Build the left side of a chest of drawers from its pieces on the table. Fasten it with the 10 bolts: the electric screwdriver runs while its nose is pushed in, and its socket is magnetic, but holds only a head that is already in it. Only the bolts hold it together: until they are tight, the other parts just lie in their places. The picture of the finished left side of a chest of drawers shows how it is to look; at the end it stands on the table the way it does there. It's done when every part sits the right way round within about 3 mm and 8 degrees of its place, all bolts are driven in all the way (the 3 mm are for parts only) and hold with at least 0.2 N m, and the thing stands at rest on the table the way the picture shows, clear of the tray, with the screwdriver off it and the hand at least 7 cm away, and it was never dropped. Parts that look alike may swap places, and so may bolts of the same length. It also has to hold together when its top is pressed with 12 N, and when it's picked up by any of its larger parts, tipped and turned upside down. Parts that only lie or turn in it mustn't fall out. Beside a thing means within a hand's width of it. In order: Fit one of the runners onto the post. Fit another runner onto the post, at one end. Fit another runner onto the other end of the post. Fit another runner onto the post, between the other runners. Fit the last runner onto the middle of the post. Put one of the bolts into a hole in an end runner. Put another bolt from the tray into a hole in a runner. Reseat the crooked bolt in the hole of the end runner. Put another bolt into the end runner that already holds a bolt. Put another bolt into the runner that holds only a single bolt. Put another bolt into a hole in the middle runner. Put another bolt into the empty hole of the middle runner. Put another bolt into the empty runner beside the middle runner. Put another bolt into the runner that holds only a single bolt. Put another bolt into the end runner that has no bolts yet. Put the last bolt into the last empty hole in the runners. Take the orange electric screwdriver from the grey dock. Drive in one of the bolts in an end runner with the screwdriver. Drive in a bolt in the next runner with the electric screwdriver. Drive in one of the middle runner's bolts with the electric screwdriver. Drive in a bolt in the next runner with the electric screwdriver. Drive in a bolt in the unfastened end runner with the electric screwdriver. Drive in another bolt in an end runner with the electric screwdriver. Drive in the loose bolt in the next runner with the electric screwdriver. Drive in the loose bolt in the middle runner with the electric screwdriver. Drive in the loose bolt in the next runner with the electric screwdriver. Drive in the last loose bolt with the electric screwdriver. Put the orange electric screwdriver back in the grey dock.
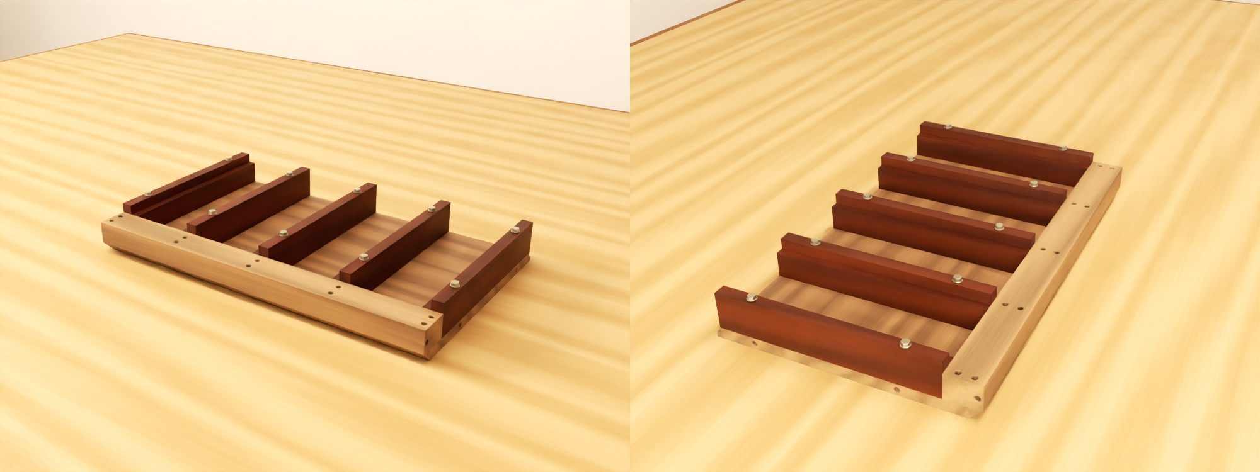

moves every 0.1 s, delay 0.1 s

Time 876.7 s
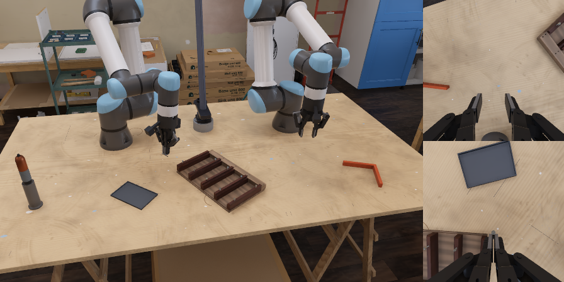C532 R461686528488599489429499571002 L595669535500600500400500505040

R540495526484509518500
R543496529484510520500
R544499530485510520500
R543503530487509519500
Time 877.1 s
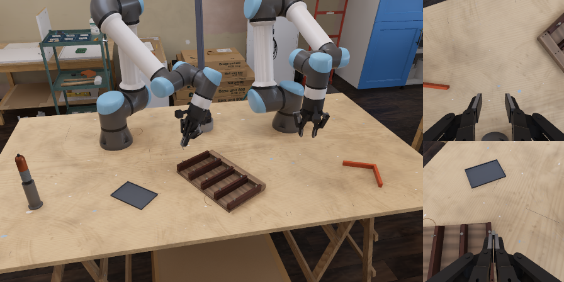C532 R478683540459585469440500580002 L595669535500600500400500505040

R541509529489508518500
R535518525492507515500
R527524519495506511500
R516524510497504506500
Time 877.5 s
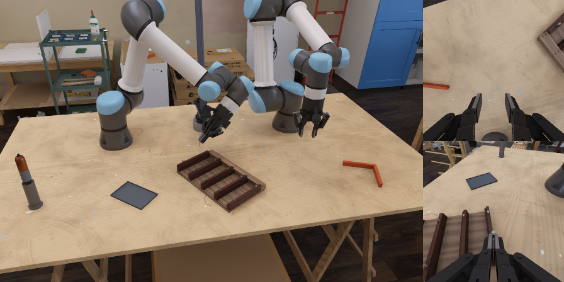C532 R495688552437567461448501585002 L595669535500600500400500505040

R506520503
R501513500501500500500
R500508500
hold
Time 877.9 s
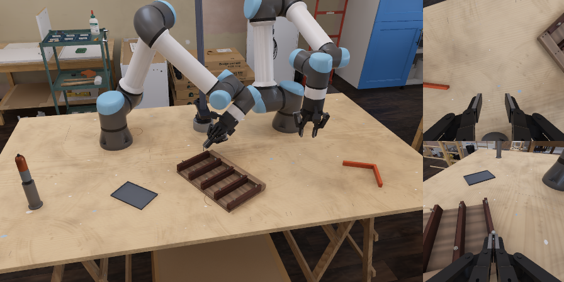C532 R498696554434564461450500586002 L595669535500600500400500505040

hold
hold
hold
hold
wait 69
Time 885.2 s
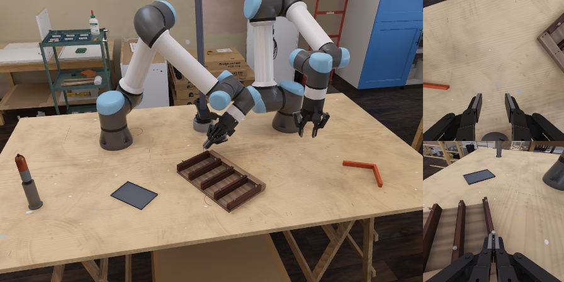C532 R498696554434564461450500586002 L595669535500600500400500505040

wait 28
R500501501
R500502501
R500503501
R500503500
R500503500
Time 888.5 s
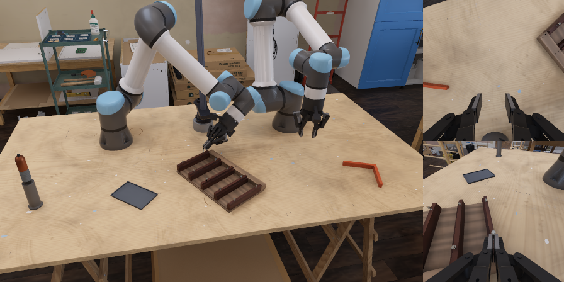C532 R498697554434564461450500586002 L595669535500600500400500505040

hold
R500501500
R500501500
R500502500
